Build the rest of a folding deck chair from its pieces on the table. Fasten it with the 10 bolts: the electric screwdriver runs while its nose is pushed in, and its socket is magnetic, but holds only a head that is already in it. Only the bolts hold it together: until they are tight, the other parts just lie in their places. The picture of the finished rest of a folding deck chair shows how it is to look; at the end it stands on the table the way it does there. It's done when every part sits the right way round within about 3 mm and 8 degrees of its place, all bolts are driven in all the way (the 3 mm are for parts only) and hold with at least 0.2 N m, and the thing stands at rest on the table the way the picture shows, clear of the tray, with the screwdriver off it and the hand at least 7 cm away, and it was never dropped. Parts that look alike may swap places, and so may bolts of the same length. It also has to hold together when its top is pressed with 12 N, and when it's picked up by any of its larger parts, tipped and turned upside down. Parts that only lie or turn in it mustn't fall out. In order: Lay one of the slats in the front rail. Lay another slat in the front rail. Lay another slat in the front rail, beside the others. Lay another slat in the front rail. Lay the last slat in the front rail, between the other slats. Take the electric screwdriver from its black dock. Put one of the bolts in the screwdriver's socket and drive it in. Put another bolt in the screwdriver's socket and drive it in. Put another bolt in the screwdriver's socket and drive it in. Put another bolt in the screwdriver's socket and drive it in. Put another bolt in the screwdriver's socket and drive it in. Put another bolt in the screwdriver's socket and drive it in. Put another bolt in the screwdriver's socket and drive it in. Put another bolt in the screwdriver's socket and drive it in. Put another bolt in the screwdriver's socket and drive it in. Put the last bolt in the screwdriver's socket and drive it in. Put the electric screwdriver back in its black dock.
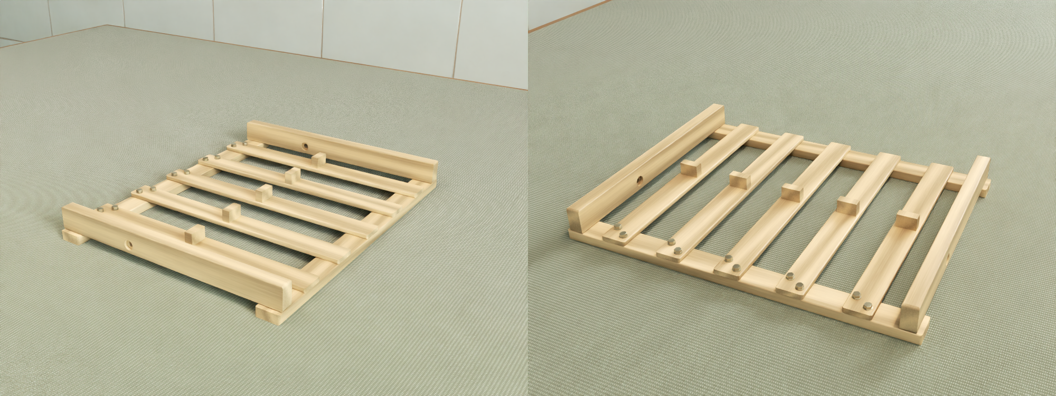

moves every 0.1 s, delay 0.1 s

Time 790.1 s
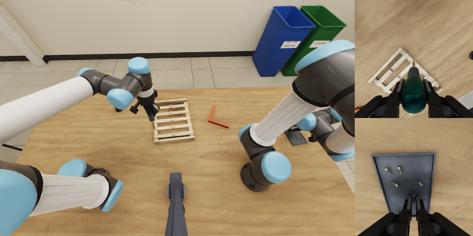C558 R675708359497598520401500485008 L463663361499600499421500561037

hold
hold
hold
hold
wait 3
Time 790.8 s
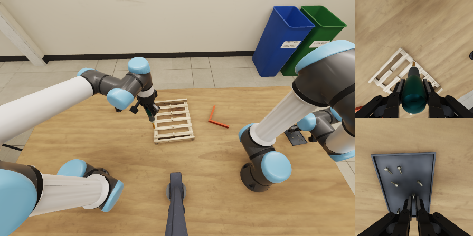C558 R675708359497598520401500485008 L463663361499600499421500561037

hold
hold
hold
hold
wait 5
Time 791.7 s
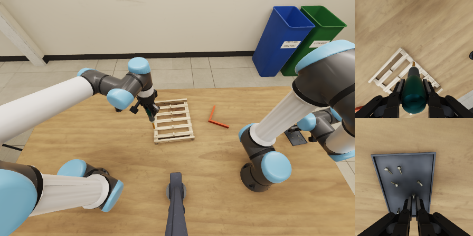C558 R675708359497598520401500485008 L463663361499600499421500561037

hold
hold
hold
hold
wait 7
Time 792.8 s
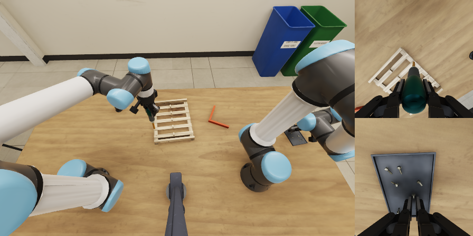C558 R675708359497598520401500485008 L463663361499600499421500561037

hold
hold
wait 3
L501500500
L501501500
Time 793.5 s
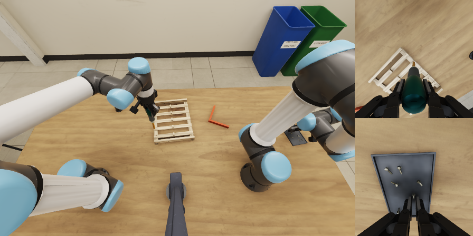C558 R675708359497598520401500485008 L463663361499600499421500561037

L500502500
L500501500
L500501500
L500501500
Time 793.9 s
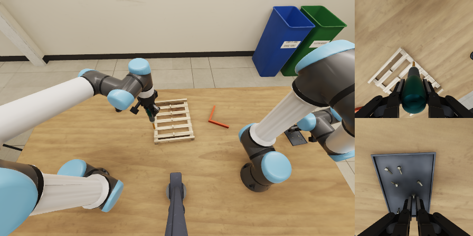C558 R675708359497598520401500485008 L464664361499600499421500561037

L500501500
L500501500
L500501500
L500501500
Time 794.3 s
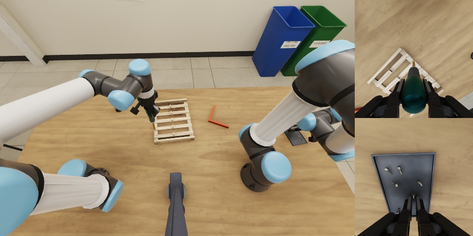C558 R675708359497598520401500485008 L464665361499600499421500561037

L500501500
L500501500
L500501500
L500501500
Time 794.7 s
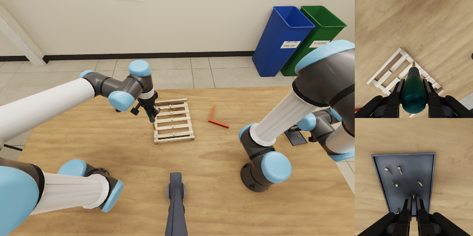C558 R675708359497598520401500485008 L464665361499600499421500561037

L500502500
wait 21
L500502499
L500503499
L500504500
hold
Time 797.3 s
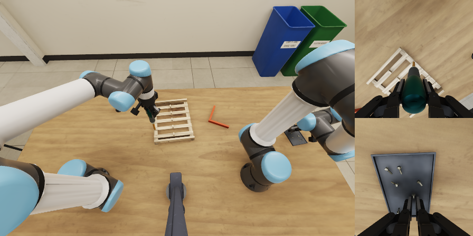C558 R675708359497598520401500485008 L464666361499600499421500561037

hold
hold
hold
hold
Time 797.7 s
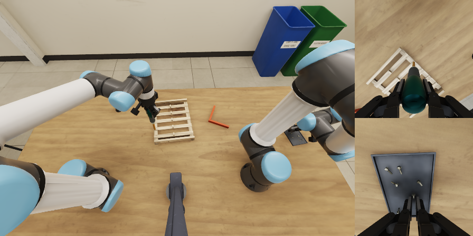C558 R675708359497598520401500485008 L464666361499600499421500561037

hold
L500503499
L500504500
R500500499500500500495
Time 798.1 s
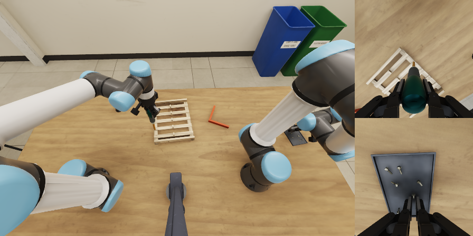C558 R675708359497598520401500485008 L464666361499600499421500561037

R500500499500500500493 L500503500
hold
hold
L500504500
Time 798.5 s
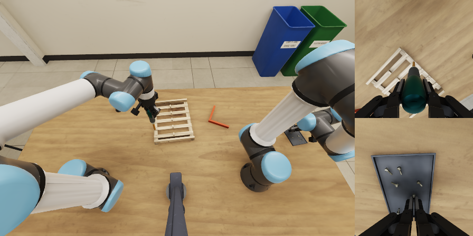C558 R675708359497598520401500485003 L464666361499600499421500561037

hold
hold
hold
L500504499
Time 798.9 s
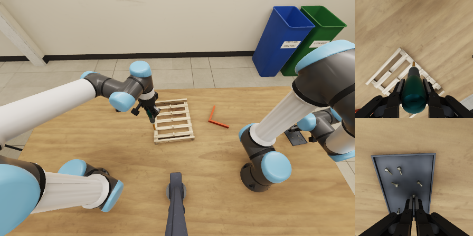C558 R675708359497598520401500485002 L464667361499600499421500561037

hold
hold
hold
L500504500
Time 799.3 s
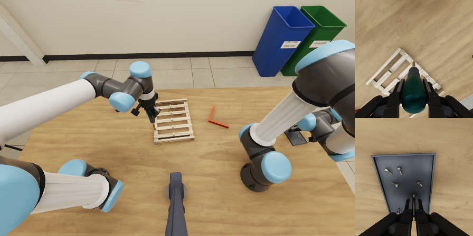C558 R675708359497598520401500485002 L464667361499600499421500561037

hold
hold
hold
R500495501
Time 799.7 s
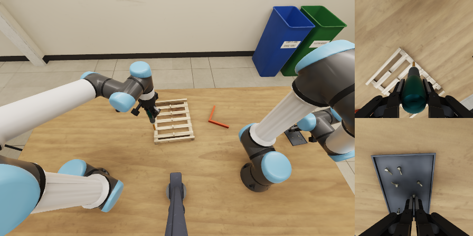C558 R675708359497598520401500485002 L464667361499600499421500561037

R500486501 L500504500
R500477501
R499472501
R488473503496502500500
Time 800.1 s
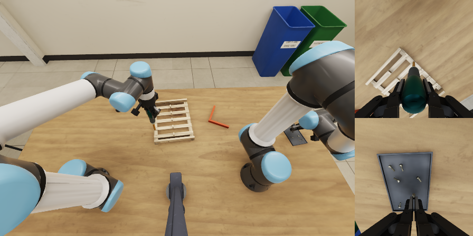C558 R674703359497598521401500485002 L464667361499600499421500561037

R470482505491506500500 L500504500
R457490507487509499500
R450496507485509499500
R449500507485509500500 L499504499
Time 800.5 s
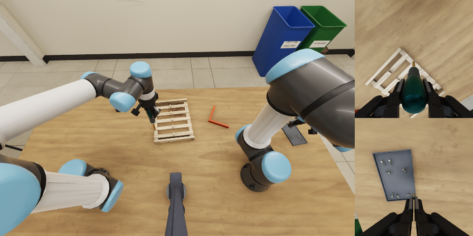C558 R664694361499600510400500492002 L464667361499600499421500561037

R453502507485509501500
R453502506485510502500
R451501505485510502500
R449500505485510502500 L500504500
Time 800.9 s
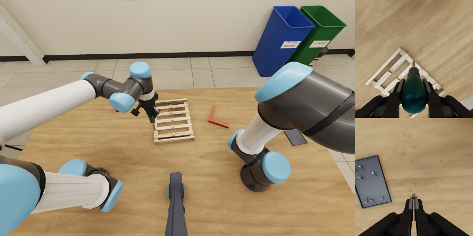C558 R643694364500599488400500506002 L464667361499600499421500561037

R449499505485510503500
R450500505485510505500
R451501506485510505500
R450502506486510505500
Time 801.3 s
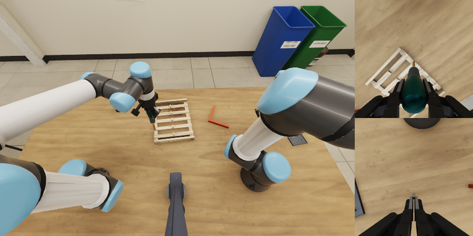C558 R621694366494594467402501521002 L464667361499600499421500561037

R449501505486510506500
R449501504486510507500
R451500504486511507500
R450500505486511507500
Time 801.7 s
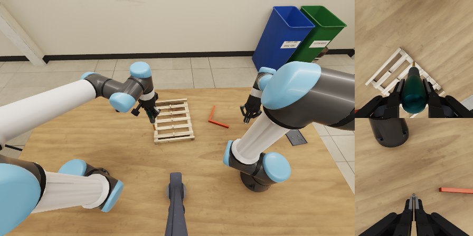C558 R596694368481583448407501535002 L464667361499600499421500561037

R448500507486511508500
R448500508486511509500
R450500508487511509500 L500504500
R450500507487511509500
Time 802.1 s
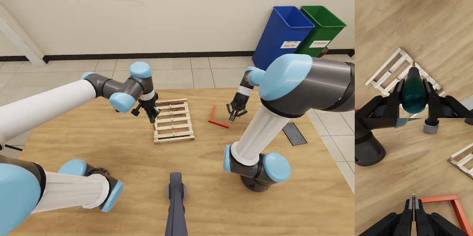C558 R577693370467571437412501547002 L464667361499600499421500561037

R449499507488511510500
R450499508488511510500
R450500508489511510500
R456504507490509509500
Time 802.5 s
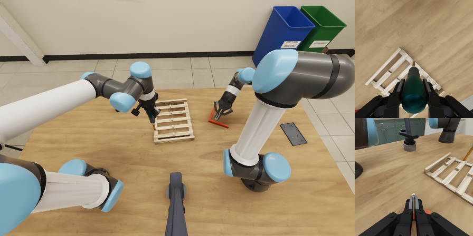C558 R555693373451554432419501559002 L464667361499600499421500561037

R465508505492508508500
R478511504495506505500
R489512503498504503500
R496509502
